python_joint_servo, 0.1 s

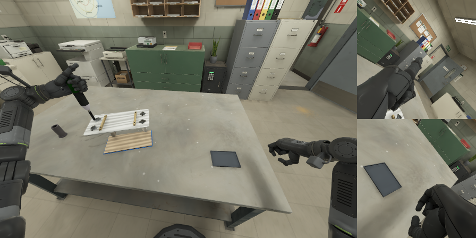R joints 20 32 19 112 52 -101 -23, 436 -370 903, 1 0 -100, 89 46 1, 3, tips 18 34 106, 18 60 108, 7 44 74, -10 40 66, -21 39 60. L joints 51 57 -3 54 129 -80 16, 527 462 1166, 5 -100 -1, -99 -4 -11, 0, tips 65 -95 80, 22 -33 65, 5 -36 72, -11 -33 71, -28 -43 76. Torso joints 275. Base. Head 7 38. Camera 104 12 1374, 75 10 -65, 13 -99 -1
right.servo_j([0.348, 0.558, 0.329, 1.946, 0.913, -1.767, -0.405])
right.gripper.move(0.003)
right.move_thumb(0.018, 0.034, 0.106)
right.move_index(0.018, 0.060, 0.108)
right.move_middle(0.007, 0.044, 0.074)
right.move_ring(-0.010, 0.040, 0.066)
right.move_little(-0.021, 0.039, 0.060)
left.servo_j([0.889, 0.989, -0.046, 0.948, 2.258, -1.397, 0.273])
left.gripper.move(0.000)
left.move_thumb(0.065, -0.095, 0.080)
left.move_index(0.022, -0.033, 0.065)
left.move_middle(0.005, -0.036, 0.072)
left.move_ring(-0.011, -0.033, 0.071)
left.move_little(-0.028, -0.043, 0.076)
torso.move(0.275)
base.move(0.000, 0.000, 0.000)
head.move(0.129, 0.659)

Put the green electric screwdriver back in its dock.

right.servo_j([0.347, 0.558, 0.330, 1.946, 0.914, -1.766, -0.405])
right.move_index(0.018, 0.059, 0.108)
left.servo_j([0.900, 0.991, -0.046, 0.949, 2.257, -1.398, 0.285])
left.gripper.move(0.001)
left.move_thumb(0.064, -0.096, 0.080)
left.move_index(0.022, -0.035, 0.062)
left.move_middle(0.005, -0.037, 0.067)
left.move_ring(-0.011, -0.035, 0.067)
left.move_little(-0.029, -0.042, 0.074)
